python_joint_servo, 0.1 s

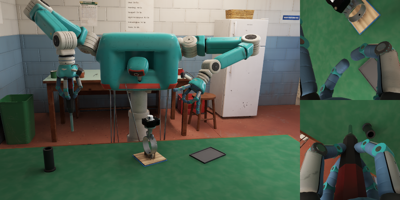R joints 117 65 -122 100 120 -63 134, 470 -294 316, 0 1 -100, -6 -100 -1, 21, tips 0 -17 123, 18 0 122, 0 17 123, -16 0 123. L joints 57 87 -74 140 -111 30 -84, 358 201 247, 33 -60 -73, -91 -42 -7, 9, tips 0 11 111, 90 0 114, 0 -11 111, -90 0 114. Torso joints 510. Base. Camera 1522 -62 587, -96 8 -27, 8 100 1
right.servo_j([2.044, 1.130, -2.132, 1.746, 2.086, -1.104, 2.345])
right.gripper.move(0.021)
right.move_thumb(0.000, -0.017, 0.123)
right.move_index(0.018, 0.000, 0.122)
right.move_middle(0.000, 0.017, 0.123)
right.move_ring(-0.016, 0.000, 0.123)
left.servo_j([0.990, 1.520, -1.285, 2.437, -1.940, 0.520, -1.457])
left.gripper.move(0.009)
left.move_thumb(0.000, 0.011, 0.111)
left.move_index(0.090, 0.000, 0.114)
left.move_middle(0.000, -0.011, 0.111)
left.move_ring(-0.090, 0.000, 0.114)
torso.move(0.510)
base.move(0.000, 0.000, 0.000)

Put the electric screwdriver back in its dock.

right.servo_j([1.999, 1.199, -2.159, 1.687, 2.068, -1.113, 2.186])
right.gripper.move(0.006)
right.move_thumb(0.001, 0.004, 0.110)
right.move_index(-0.013, 0.000, 0.101)
right.move_middle(0.005, -0.012, 0.103)
right.move_ring(0.013, 0.000, 0.104)
left.servo_j([0.987, 1.520, -1.285, 2.437, -1.946, 0.519, -1.454])
left.move_thumb(0.000, 0.010, 0.111)
left.move_index(0.094, 0.000, 0.110)
left.move_ring(-0.094, 0.000, 0.110)
